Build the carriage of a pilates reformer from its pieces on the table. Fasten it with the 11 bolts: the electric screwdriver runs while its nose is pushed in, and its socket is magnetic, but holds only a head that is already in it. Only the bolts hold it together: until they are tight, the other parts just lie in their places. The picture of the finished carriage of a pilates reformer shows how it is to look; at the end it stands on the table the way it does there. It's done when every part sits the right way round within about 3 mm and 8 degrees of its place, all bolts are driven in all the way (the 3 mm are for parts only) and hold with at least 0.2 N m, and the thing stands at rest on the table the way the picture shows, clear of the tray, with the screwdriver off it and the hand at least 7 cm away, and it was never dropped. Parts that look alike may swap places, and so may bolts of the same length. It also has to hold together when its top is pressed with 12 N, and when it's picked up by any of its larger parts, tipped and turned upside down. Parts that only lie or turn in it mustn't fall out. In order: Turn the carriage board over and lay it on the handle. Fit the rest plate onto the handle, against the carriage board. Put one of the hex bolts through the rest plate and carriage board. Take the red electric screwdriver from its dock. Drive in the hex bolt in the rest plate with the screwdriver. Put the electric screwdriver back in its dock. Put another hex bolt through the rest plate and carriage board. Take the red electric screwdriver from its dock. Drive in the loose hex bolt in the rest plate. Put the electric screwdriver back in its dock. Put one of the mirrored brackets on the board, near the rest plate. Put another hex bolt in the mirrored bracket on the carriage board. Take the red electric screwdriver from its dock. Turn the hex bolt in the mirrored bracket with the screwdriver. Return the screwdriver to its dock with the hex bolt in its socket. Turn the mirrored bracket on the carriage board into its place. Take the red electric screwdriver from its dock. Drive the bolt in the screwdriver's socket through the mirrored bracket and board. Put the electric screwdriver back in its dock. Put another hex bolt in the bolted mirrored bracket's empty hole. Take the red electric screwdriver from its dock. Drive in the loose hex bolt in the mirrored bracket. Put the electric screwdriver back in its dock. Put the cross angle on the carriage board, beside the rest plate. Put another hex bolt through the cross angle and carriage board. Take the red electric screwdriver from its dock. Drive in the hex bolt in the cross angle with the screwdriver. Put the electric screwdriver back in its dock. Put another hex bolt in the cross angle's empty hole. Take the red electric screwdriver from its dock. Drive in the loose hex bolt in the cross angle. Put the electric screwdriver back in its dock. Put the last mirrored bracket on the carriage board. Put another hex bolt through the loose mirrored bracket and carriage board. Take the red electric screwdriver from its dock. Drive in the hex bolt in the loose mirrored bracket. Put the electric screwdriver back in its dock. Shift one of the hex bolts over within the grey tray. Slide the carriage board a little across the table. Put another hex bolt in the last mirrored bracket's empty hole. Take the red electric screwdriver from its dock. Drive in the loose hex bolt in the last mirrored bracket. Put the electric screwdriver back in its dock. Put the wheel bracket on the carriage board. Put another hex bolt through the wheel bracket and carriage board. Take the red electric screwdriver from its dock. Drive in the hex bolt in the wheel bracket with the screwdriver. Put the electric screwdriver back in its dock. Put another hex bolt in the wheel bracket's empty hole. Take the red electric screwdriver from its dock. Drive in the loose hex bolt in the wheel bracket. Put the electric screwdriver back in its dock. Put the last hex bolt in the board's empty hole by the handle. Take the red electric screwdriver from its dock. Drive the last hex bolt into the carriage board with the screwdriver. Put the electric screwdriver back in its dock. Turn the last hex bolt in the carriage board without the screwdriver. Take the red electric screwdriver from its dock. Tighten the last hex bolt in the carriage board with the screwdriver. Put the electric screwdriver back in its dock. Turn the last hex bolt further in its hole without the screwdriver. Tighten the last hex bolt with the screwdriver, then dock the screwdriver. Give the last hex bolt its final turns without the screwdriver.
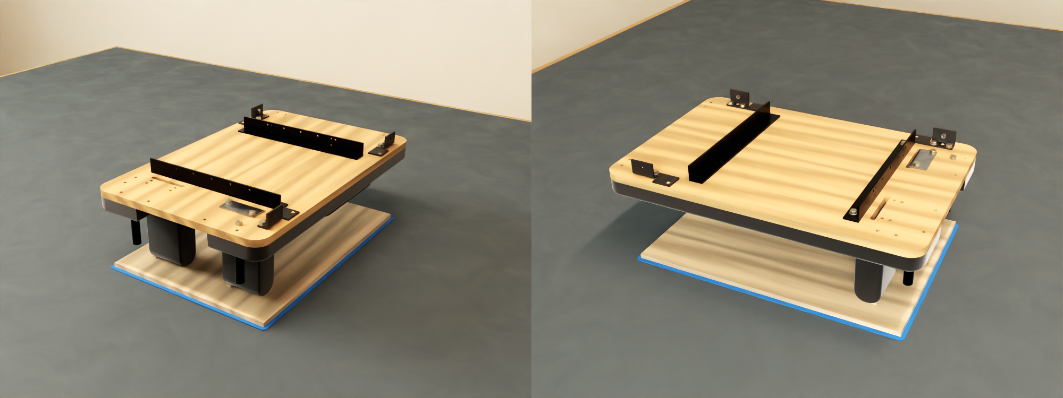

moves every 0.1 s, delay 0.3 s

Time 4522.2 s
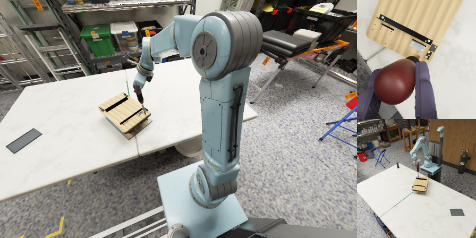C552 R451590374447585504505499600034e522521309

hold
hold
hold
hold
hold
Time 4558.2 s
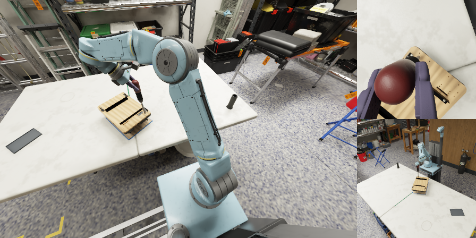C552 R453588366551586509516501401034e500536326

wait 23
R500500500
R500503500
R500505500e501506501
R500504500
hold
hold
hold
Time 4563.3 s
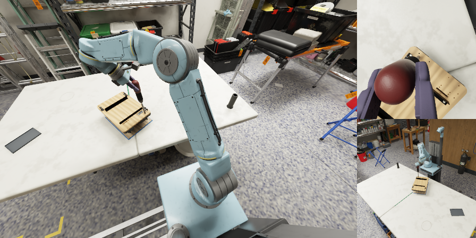C552 R453588366551586508516501401034e501536327

hold
hold
hold
R499500500500504500500
R498500500500511500500
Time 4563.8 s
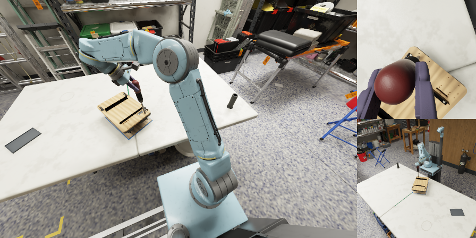C552 R453588366551586508516501401034e501536327

R498500499501515500500
R498501499501516500500
R497501500500516500500
R497501501500517500500
R497501500501517500500
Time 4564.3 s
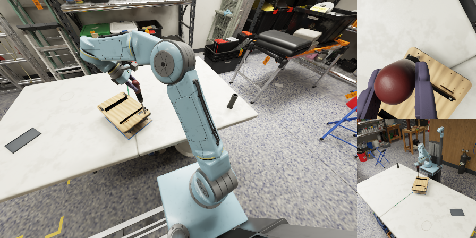C552 R453588365551586500499501400034e499537328

R498501500501516500500
R498501501501516500500
R498500501500516500500
R498501501500516500500
R497501500501517500500
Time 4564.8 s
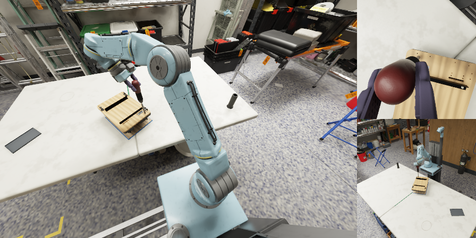C552 R451588365549586484468500405034e495541330

R497500501501517500500
R497500502500516500500e502508508
R497500502500516500500
R497500502501517500500
R498500501501512500500
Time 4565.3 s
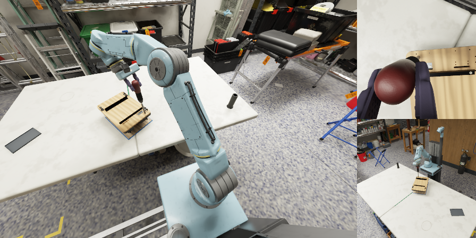C552 R450588365541586469440500420034e495543333

hold
hold
hold
R500500501500500500500
hold
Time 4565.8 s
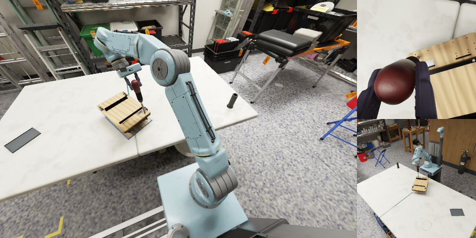C552 R449588366534586462425500434034e496545336

hold
R500500500501500500500
hold
hold
hold
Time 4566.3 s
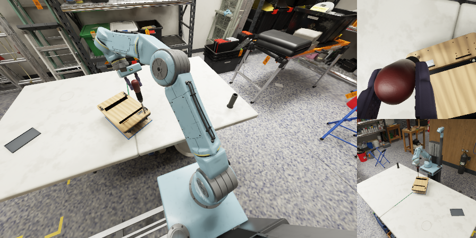C552 R449588366534586462425500434034e496545336

hold
hold
hold
R500500500501501500500
R499500501501506500500
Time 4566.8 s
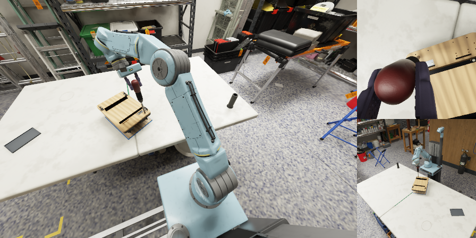C552 R449588366534586462425500434034e496545336

R498500501500512500500
R498500502500516500500
R498500502500517500500
R498500502500517500500
R498500502500516500500
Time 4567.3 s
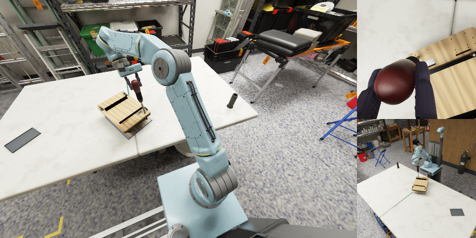C552 R448588366529586458417500444034e497545337

R499500502500516500500
R499500503500516500500
R499500503500517500500
R499500502501517500500
R499500502501516500500
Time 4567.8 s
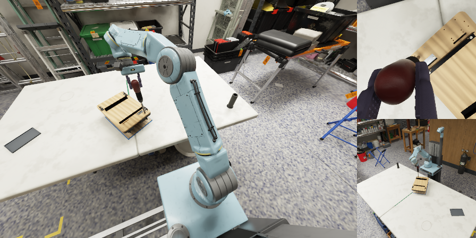C552 R447588367514586451404500472034e500545338

R499500502500516500500
R499499503500516500500e510495499
R500499502500516500500
R500499503500516500500
R500499502500515500500
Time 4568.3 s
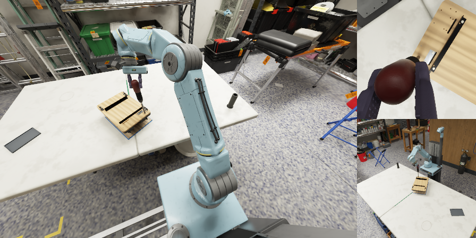C552 R447588368498586449400500504034e505542337

R500499502500510500500
hold
hold
hold
hold
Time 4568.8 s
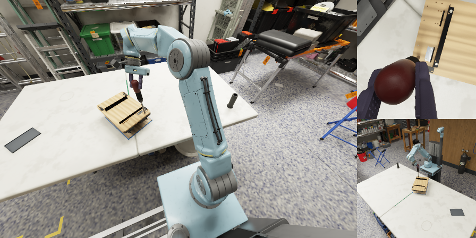C552 R447588369486586451404500528034e509539335

hold
hold
hold
hold
hold
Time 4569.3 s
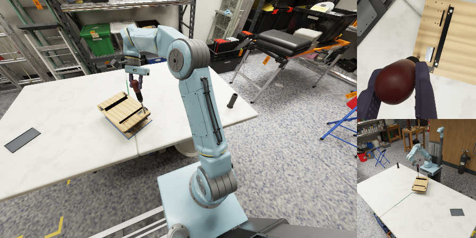C552 R447588369486586451404500527034e509539335

hold
hold
hold
hold
hold
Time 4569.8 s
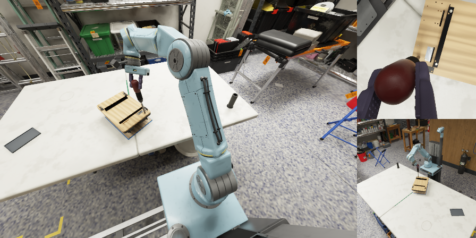C552 R447588369486586451404500527034e509539335

hold
hold
hold
hold
hold
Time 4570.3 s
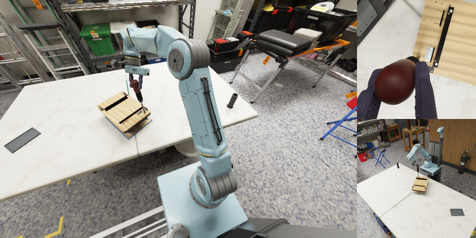C552 R447588369486586451404500527034e509539335

hold
hold
hold
hold
hold
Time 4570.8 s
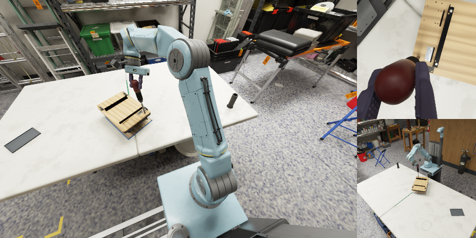C552 R447588369486586451404500527034e509539335

hold
hold
hold
hold
hold
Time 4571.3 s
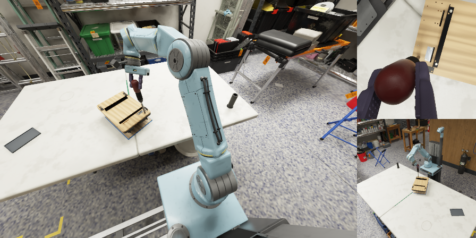C552 R447588369486586451404500527034e509539335

hold
hold
hold
hold
hold
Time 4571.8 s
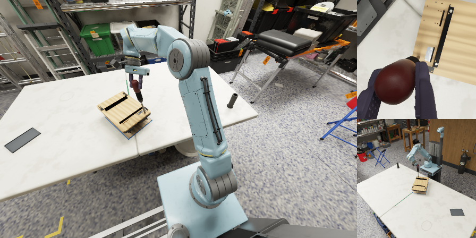C552 R447588369486586451404500527034e509539335

hold
hold
hold
hold
hold
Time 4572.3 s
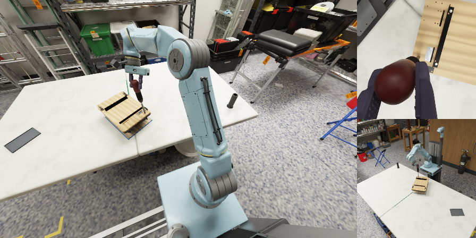C552 R447588369486586451404500527034e509539335

hold
hold
R500499500500501500500
R500499501500506500500
R500499502500512500500
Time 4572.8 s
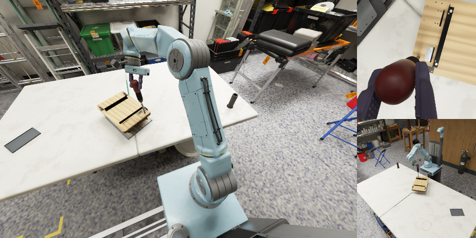C552 R447588369486586451404500527034e509539335

R501500502500516500500
R501500502500517500500
R500500503500516500500
R500500503500516500500
R501500503500516500500
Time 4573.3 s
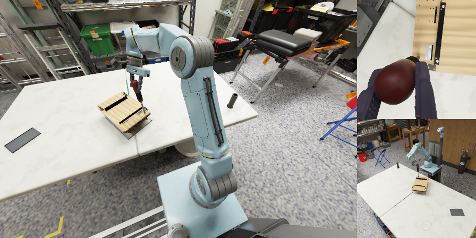C552 R447588370477586454411500545034e511536333

R502500503500516500500
R502500502500511500500
R501500501
hold
hold
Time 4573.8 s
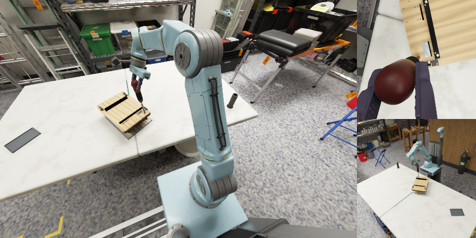C552 R447588372464586463428500570034e514531327

hold
hold
hold
hold
hold
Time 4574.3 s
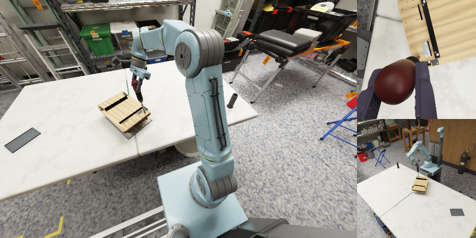C552 R447588372463586463429500571034e514531326

hold
hold
hold
hold
hold
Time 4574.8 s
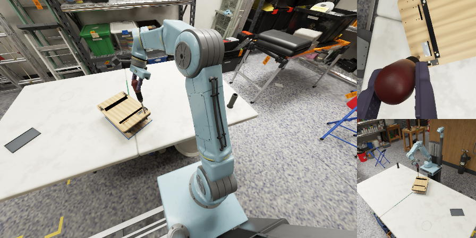C552 R447588372463586463429500571034e514531326

hold
hold
hold
hold
hold
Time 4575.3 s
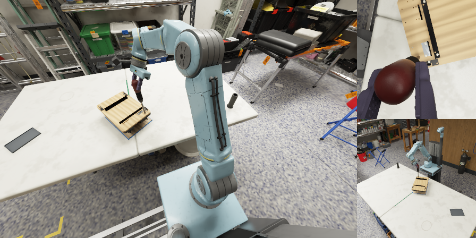C552 R447588372463586463429500571034e514531326

hold
hold
hold
hold
hold
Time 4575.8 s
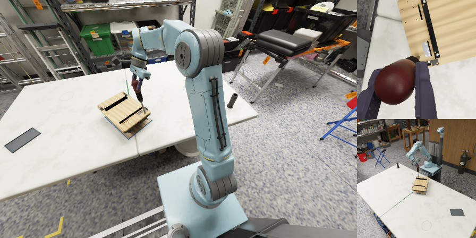C552 R447588372463586463429500571034e514531326

hold
hold
hold
hold
hold
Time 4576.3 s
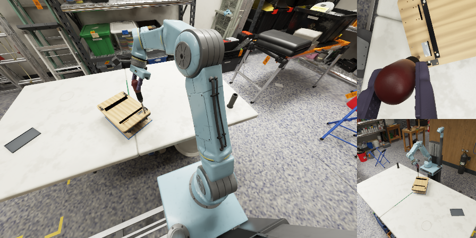C552 R447588372463586463429500571034e514531326

hold
hold
R500500500
hold
hold
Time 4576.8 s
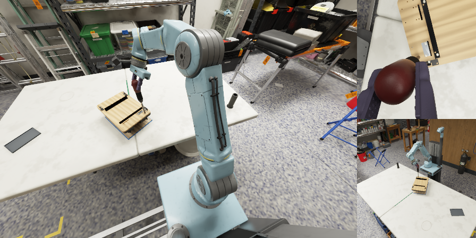C552 R447588372463586463429500571034e514531326

hold
R500500500500503500500
R501500501500509500500
R501500502500514500500
R501500502500516500500
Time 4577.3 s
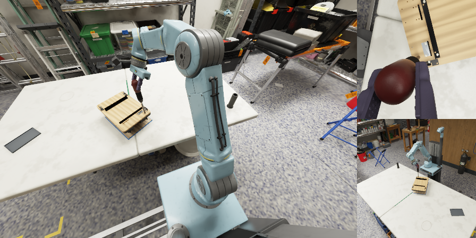C552 R447588372463586464430500571034e514531326

R501500502500517500500
R501500501500516500500
R501500501500516500500
R501500501500516500500
R501500501500514500500
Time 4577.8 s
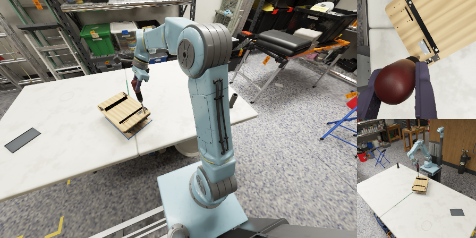C552 R448588373455586475452500588034e516527321

R501500501
hold
hold
hold
hold
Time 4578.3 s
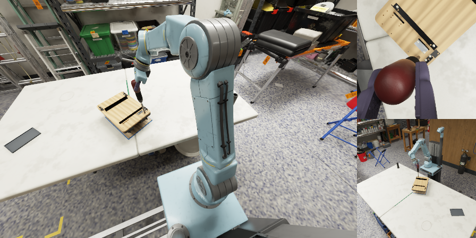C552 R448588373451586486472500596034e517524315

hold
R500500500500501500500
hold
hold
hold
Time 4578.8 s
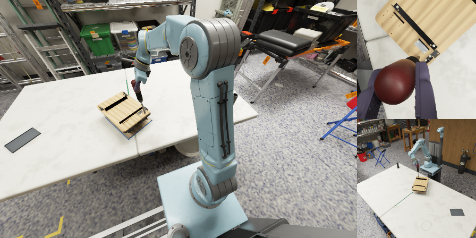C552 R448588373451586485472500596034e517524315

hold
hold
hold
hold
hold
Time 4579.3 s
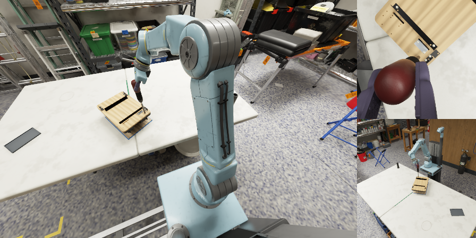C552 R448588373451586486472500596034e517524315

hold
hold
hold
hold
hold
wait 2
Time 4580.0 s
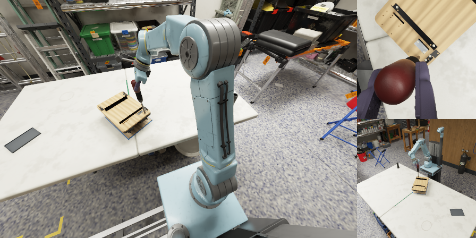C552 R448588373451586486472500596034e517524315

hold
hold
hold
hold
hold
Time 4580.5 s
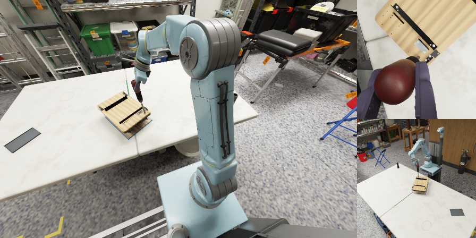C552 R448588373451586486472500596034e517524315

hold
hold
hold
hold
hold
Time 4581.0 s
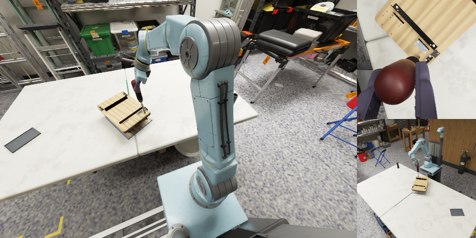C552 R448588373451586486472500596034e517524315

hold
hold
hold
hold
hold
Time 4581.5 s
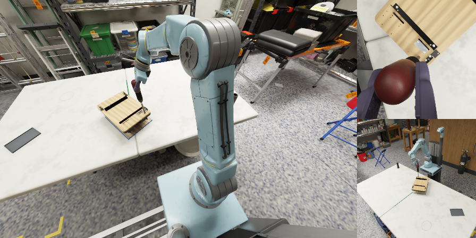C552 R448588373451586486472500596034e517524315

hold
hold
hold
hold
hold
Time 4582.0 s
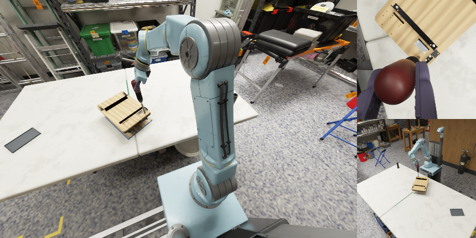C552 R448588373451586486472500596034e517524315

hold
hold
R500500500500505500500
R501500501500511500500
R502500501500515501500
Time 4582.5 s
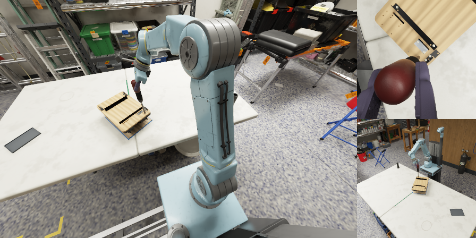C552 R448588373451586486472500596034e517524315

R502500501500516501500
R501500500500516500500
R502500501500517500500
R503500501500517501500
R503500500500516501500
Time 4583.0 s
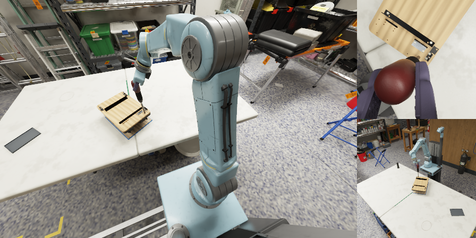C552 R449588374449586498495500600034e517522310

R502500500500516500500
R502500500500516500500
R502499500500516501500
R502500500500517501500
R502500499500516501500
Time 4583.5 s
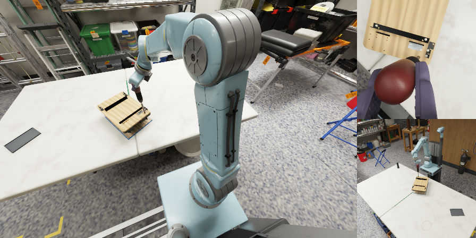C552 R451588374450586514527500596034e518519303

R502499499500516501500
R502499499499516501500
R502499499499516501500
R502499499500517501500
R502499498500516501500
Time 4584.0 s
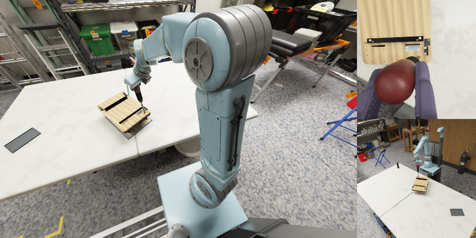C552 R452588374457586529555500583034e518518297

R501499499500511501500
hold
R500499500499501501500
hold
hold
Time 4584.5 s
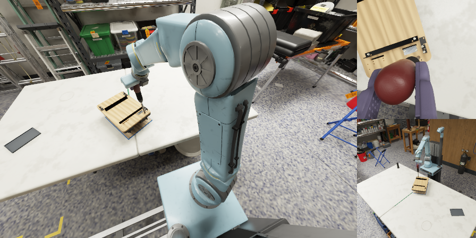C552 R453588374466586539575500567034e517517293

R499499499500500501500
hold
hold
hold
hold
